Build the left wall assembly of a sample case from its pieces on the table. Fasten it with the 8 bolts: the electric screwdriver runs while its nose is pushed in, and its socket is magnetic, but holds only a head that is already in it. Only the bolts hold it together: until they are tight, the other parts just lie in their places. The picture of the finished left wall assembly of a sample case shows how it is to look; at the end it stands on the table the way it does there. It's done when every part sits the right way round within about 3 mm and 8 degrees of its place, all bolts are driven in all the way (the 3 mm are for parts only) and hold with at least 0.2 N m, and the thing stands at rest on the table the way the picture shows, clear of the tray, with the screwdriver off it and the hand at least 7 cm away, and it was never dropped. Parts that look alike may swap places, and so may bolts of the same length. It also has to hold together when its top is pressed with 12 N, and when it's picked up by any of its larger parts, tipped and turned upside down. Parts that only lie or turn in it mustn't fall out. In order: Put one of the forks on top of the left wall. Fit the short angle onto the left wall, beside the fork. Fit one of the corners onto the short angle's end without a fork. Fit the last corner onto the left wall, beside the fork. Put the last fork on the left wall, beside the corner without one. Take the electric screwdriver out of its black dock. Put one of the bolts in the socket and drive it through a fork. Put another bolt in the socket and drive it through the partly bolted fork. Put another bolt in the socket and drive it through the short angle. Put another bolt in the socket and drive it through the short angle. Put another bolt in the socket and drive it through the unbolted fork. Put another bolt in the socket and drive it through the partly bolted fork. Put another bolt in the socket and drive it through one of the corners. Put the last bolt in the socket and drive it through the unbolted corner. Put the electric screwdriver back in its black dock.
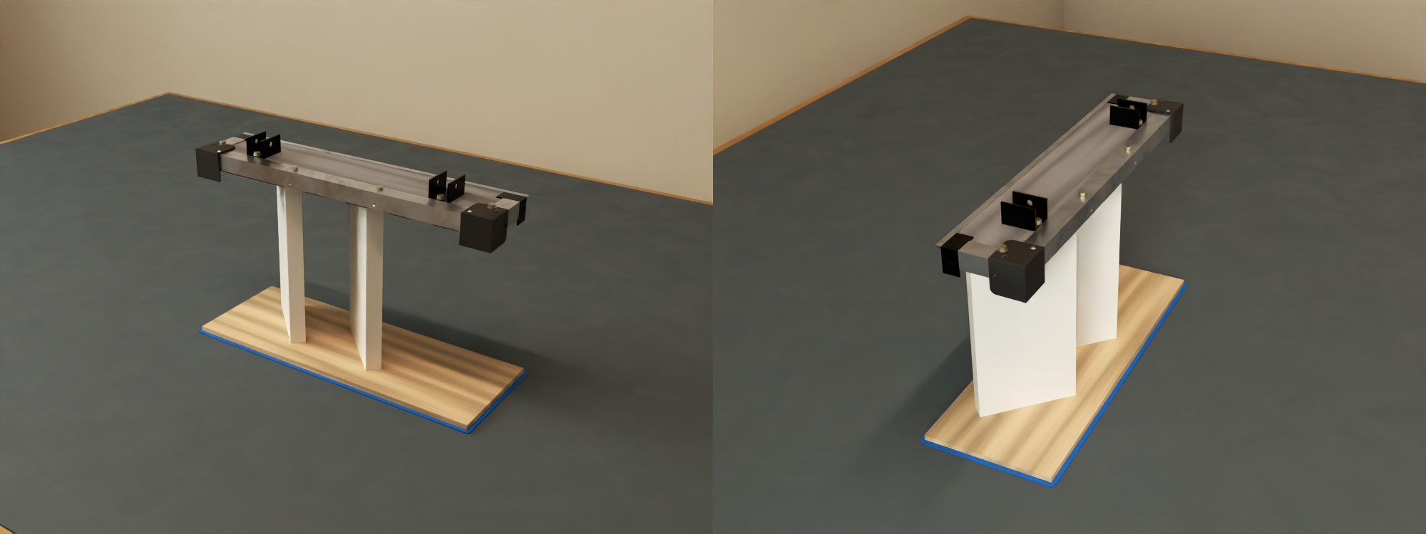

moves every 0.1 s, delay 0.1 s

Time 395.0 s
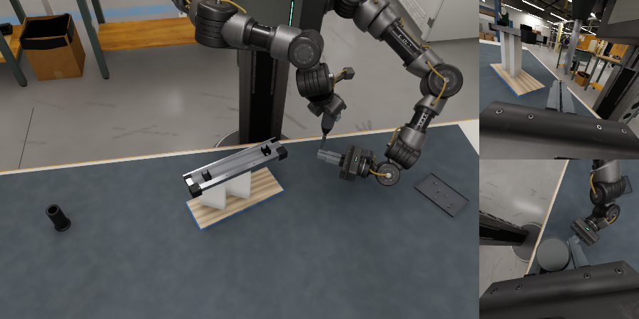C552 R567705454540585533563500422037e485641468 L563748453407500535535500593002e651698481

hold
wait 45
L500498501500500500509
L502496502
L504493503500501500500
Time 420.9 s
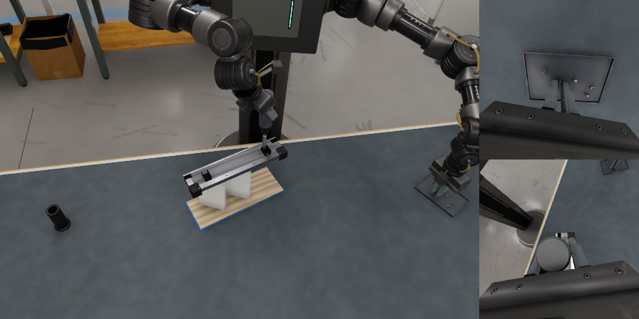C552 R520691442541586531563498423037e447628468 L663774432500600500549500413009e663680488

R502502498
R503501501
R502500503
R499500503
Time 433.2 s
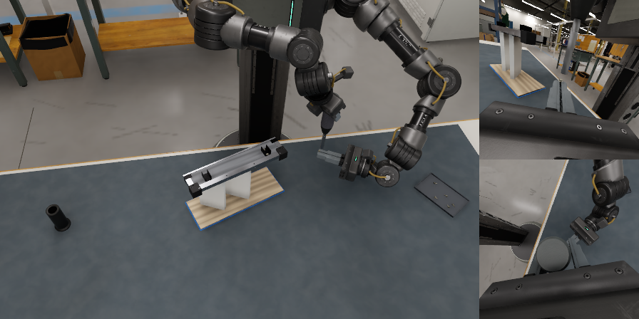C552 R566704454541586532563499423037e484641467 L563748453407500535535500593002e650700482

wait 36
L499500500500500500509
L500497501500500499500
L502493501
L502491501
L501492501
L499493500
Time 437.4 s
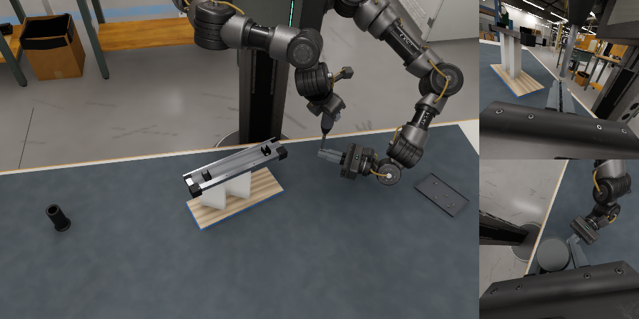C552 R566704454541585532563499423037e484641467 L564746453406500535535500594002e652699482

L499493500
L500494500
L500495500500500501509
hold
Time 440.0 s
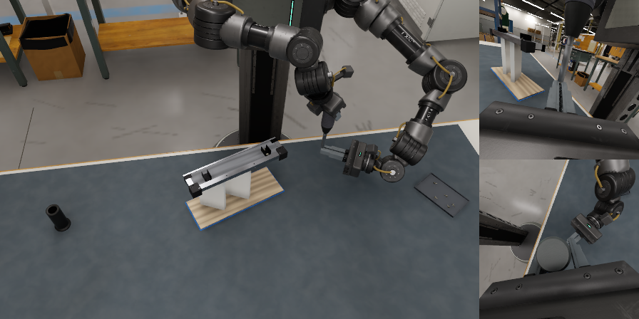C552 R566704454541585532563498423037e484641467 L565742453407500536536500593003e653697483

L500499500500500500500
hold
hold
hold
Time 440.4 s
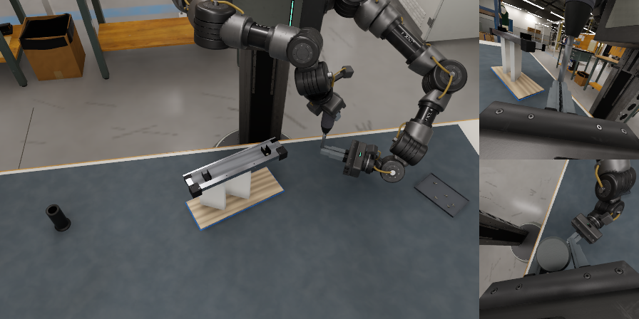C552 R566704454541585532563499423037e484641467 L565742453407501536536500593003e653696483

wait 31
L499498500501500501514
L499499500501500501507
L500500501
L500501501
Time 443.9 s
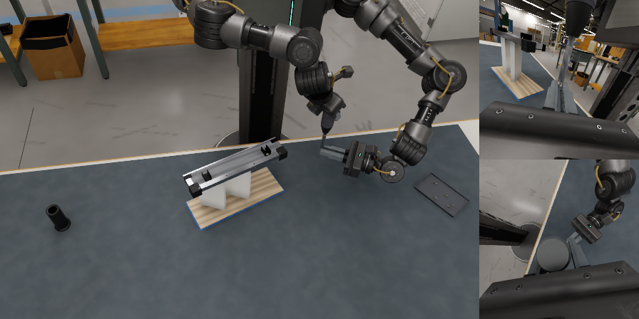C552 R566704454541585532563499423037e484641467 L565742452407500536536500593009e653697483

L500501501
hold
L500501501500500500500
R499494500 L503504499
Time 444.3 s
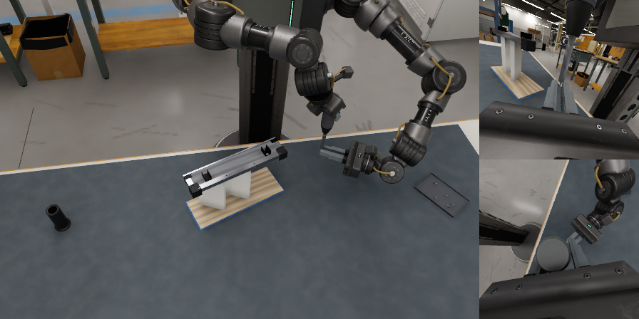C552 R566704454541585532563499423037e484641467 L565743453407500536536500593009e653697483

R498486500 L507509497
R494481498500501500500 L514510495
R489481494501501499500e488487501 L520507493501499499500
R481481489502502497500 L522504489505496495500
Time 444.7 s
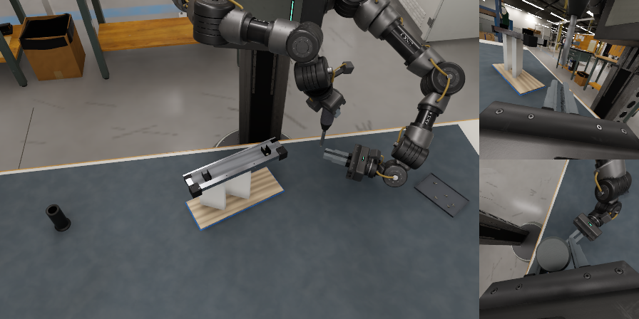C552 R565699453541585532563499422037e484639468 L569746451407500536536500593009e652697482

R473480485502502496500 L521504486509493490500
R466480481502503496500 L520505483513490486500
R462479478501504497500 L521507481517488482500
R459479477501506498500 L523508479520486480500
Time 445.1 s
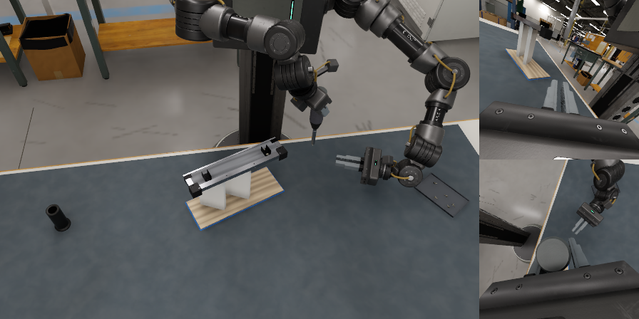C552 R554692446546582533560498420037e474635467 L578748445404510526524481595009e655695484

R458478478500507500500 L525507479521485478500
R456480479499508501500 L528507479522484477500
R455482480498508502500 L529507479521483477500
R454485481499508503500 L531508479521482478500
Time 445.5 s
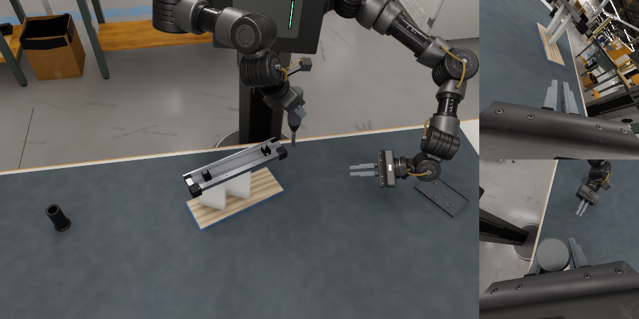C552 R536684437549583527551498414037e460630467 L589751436407534512493450586009e659689487

R455487481499507503500e477482509 L532508480520482478500
R459492484500505503500 L535509481520481478500
R465496488500504503500 L536509484520480478500
R474501492500503502500 L538509487519478479500
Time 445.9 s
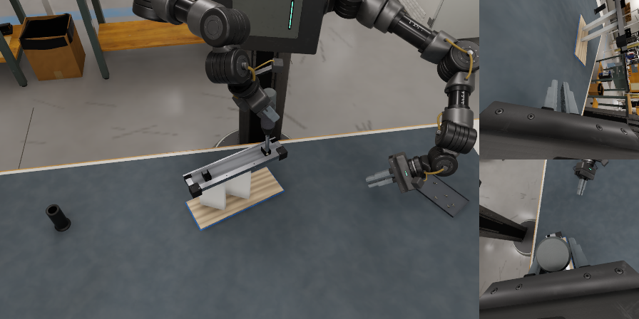C552 R519680430548585522543499410037e451624470 L602755428419559502455436562009e661683486

R482505495499502501500 L539509489517478480500
R490510498500501501500 L543510492516477480500
R496513499 L546511495516476479500
R499511500 L548511499514475480500
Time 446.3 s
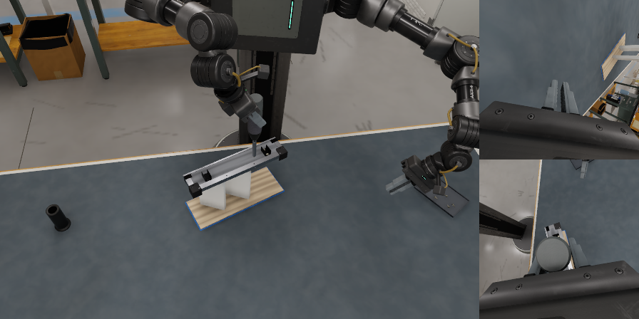C552 R512683428547586521541500409037e446625470 L619759424439579496423442526009e662679486

L550510502513474480500
L552507505512473480500
L554504507511472480500
R500498501 L553502510509473481500
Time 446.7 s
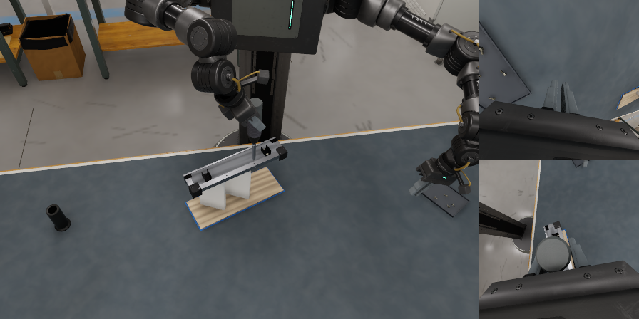C552 R512685428547586521541500409037e446627469 L640763425465594494408465484009e663676487

L552501512508473482500
L547501513507476484500
L540501512506479486500
L529504509504485489500
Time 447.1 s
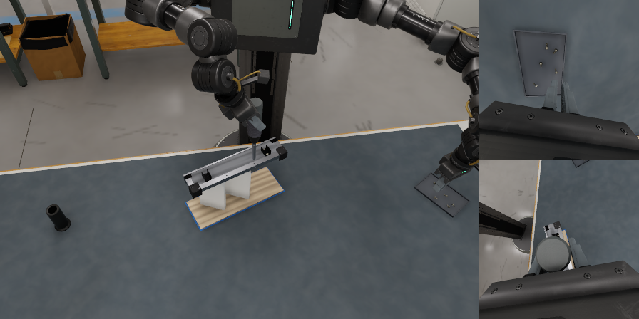C552 R512685428547586521541500409037e446627469 L660763430490599497415490449009e665674489

L520508507503490492500
L511513505502495496500
L504515502
L500512500500499499500
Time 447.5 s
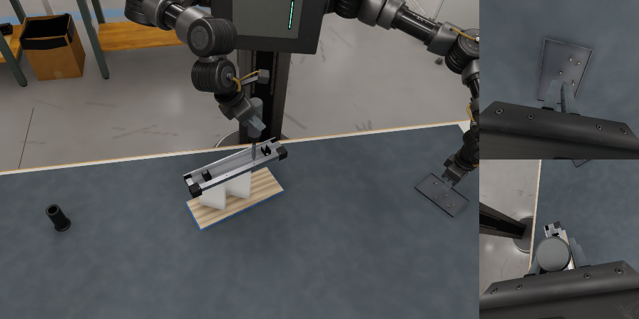C552 R512685428547586521541500409037e446627469 L668767432499600500422500437009e664675488

hold
hold
L500499501
hold
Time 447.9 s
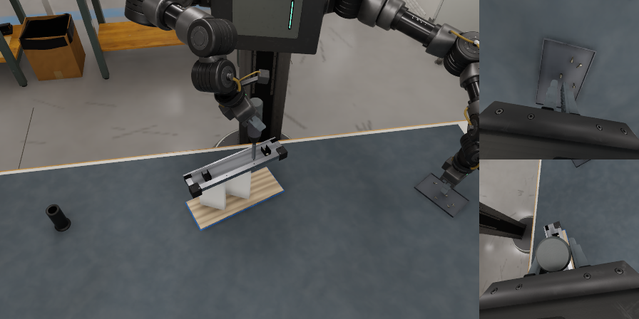C552 R512685428547586521541500409037e446627469 L668769432500600500422500437009e663677488

hold
hold
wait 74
R500500500 L500501500
R500501500 L501503499
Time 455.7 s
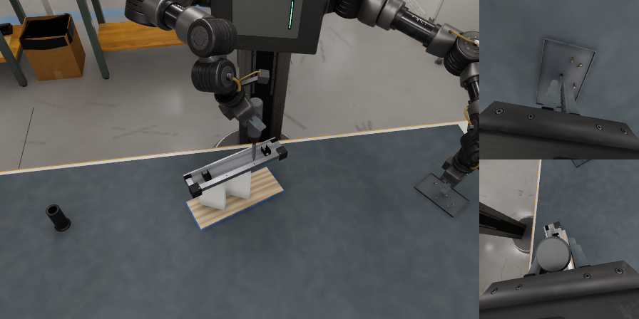C552 R512685428547586521541500409037e446627469 L668769432500600500422500437009e664677488

R500504500 L501505498500499500500
R500506500 L501505498499498500500
R500507501 L500505499
R500506501 L500504500
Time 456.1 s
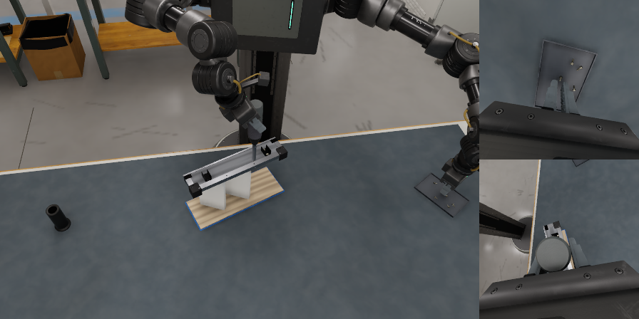C552 R512687427547586521541500409037e445628469 L668771431500600500423500436009e663678487

R500505500 L500504500
R500504499 L500505501
R500503500 L500506501
R501502502 L500505500
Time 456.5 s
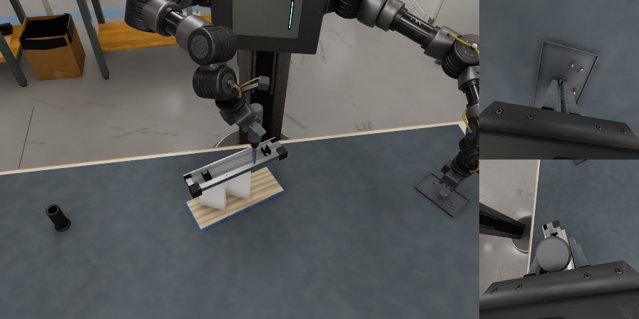C552 R513690427547586521541500409037e445630468 L668773431500600500423500436009e663679487

R500502503 L500504500
R498501502 L500503500
R497501500
R498501498
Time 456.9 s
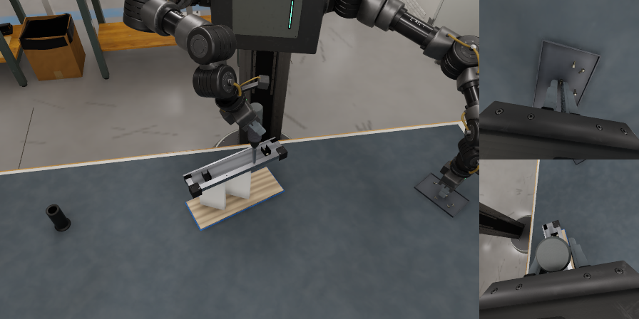C552 R512690428547586520541499409037e444630468 L668774432500600499424500436009e662680487

R501501497
R503501498
R503500500
R502500503 L500502500
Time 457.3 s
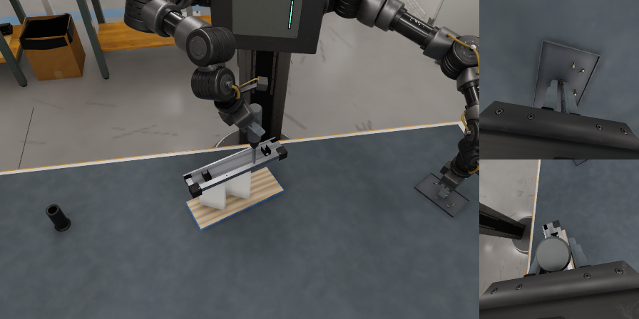C552 R512690427547585521541500409037e445630468 L668774432500600499423500436009e662680487

R499500502
R497501500
hold
R500499499
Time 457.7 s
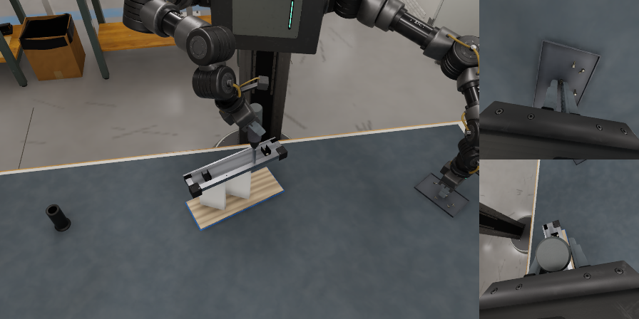C552 R512691428548585521541499409037e443631468 L668774432500600500423500436009e662680487

hold
hold
R501499500
hold
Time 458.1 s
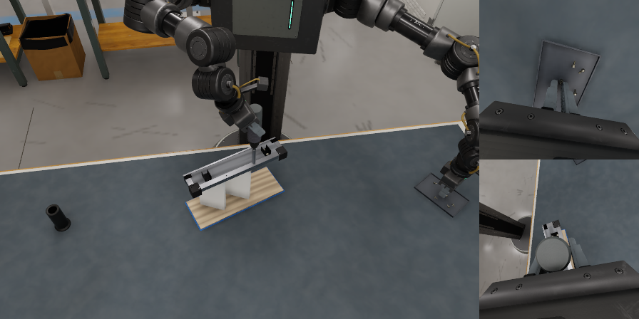C552 R512691428547586521541500409037e444630468 L668774432500600500423500436009e662680487

hold
Re502512495 Le499513502
L500502500500500500503
R500500500 L500503500500500500503
R500504500 L500504500500500500503
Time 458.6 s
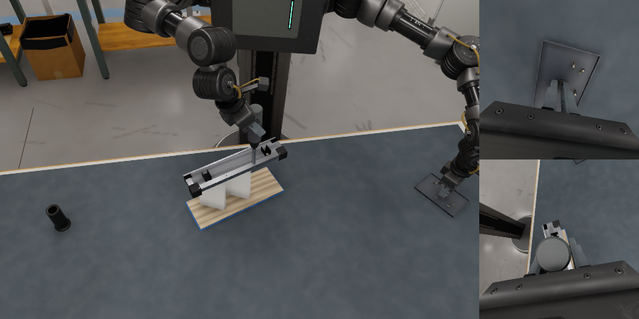C552 R512691428547586521541500409037e445630468 L668774432500600500423500436009e662680486

R500506500 L500505500500500500495
R500508500
L500506500
R500504499
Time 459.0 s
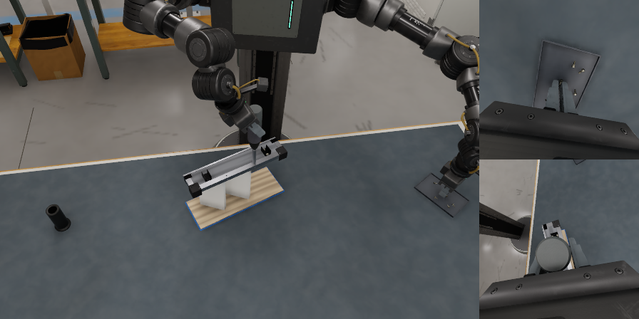C552 R512692428548586520541499409037e444632468 L668774432500600500424500436005e662680486

R500504499
L500507500
R500505499
R500506499
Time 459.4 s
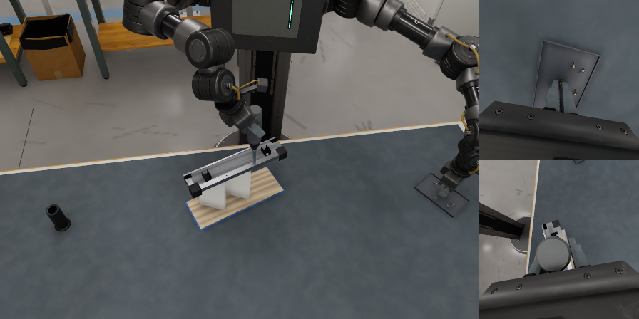C552 R512692428548585520541499409037e443632467 L668774432500600500424500436005e662680486

L500506500
hold
L500507500
L500507500500500500495
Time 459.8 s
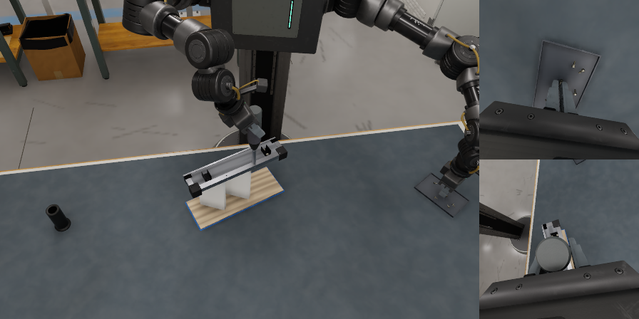C552 R512692428548585520541499409037e443632467 L668774432500600500424500436005e662680486

hold
hold
R501506499
hold
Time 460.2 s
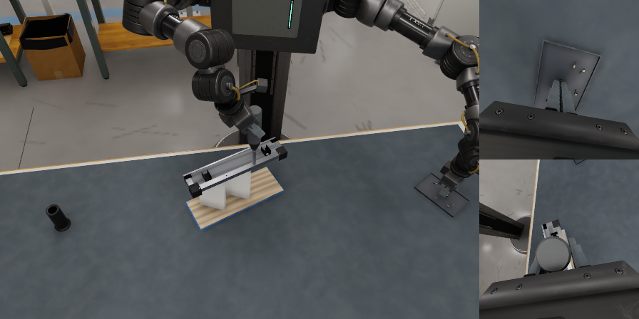C552 R512693428548585520541498409037e443632467 L669774432500600499424500435002e662680486

hold
hold
hold
L499506499
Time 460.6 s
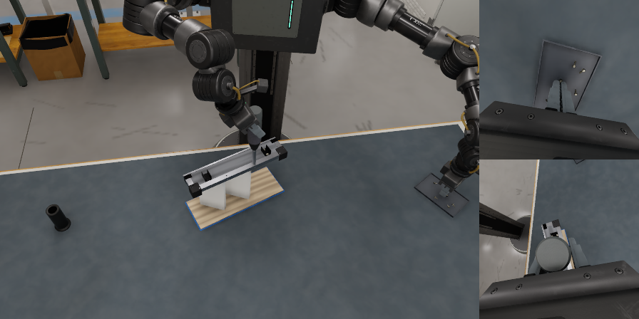C552 R512693428548586520541499409037e443632467 L669774432500600499424500435002e662680486

hold
R500505498 L499507499
hold
R500506499
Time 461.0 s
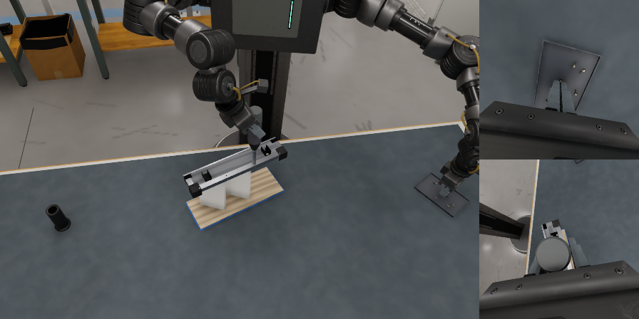C552 R512693428548586520541499409037e443632467 L669774432500600499424500435002e662680486

hold
hold
hold
hold
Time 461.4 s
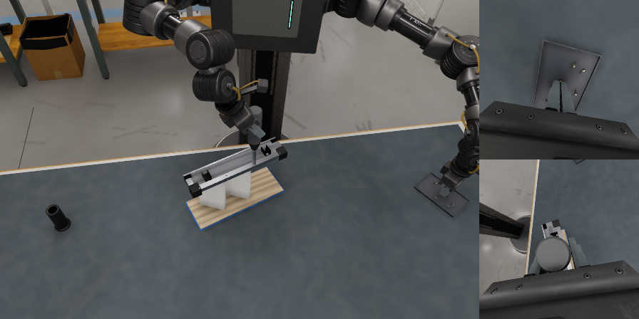C552 R512693428548586520541498409037e443632467 L669774432500600499424500435002e662680486

hold
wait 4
Re506525491 Le498520504
hold
hold
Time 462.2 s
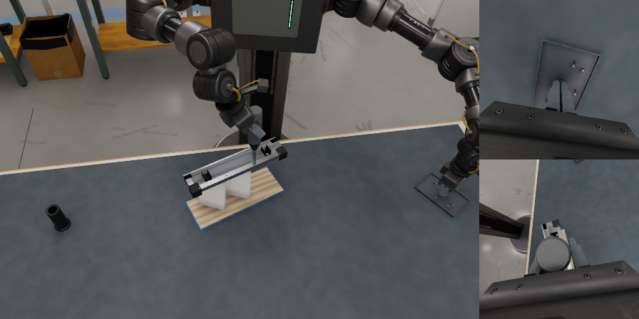C552 R513693428547586520541499409037e444635466 L668774432500600499423500436002e662682487

hold
hold
hold
hold
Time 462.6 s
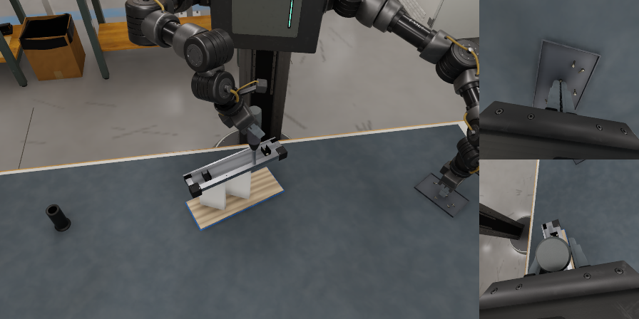C552 R512693428548585520541498409037e444638465 L668774432500600499424500436002e661684487

hold
hold
hold
hold
hold
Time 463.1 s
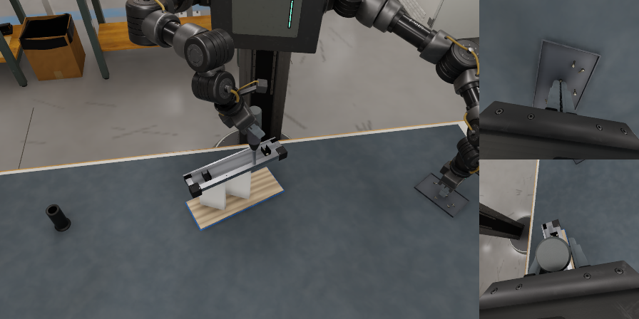C552 R512693428548585520541498409037e445638465 L668774432500600499424500436002e661684487

hold
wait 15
R501504499 L501503500
R501501499 L501495501
R501497499e501493502 L499488501500502501500
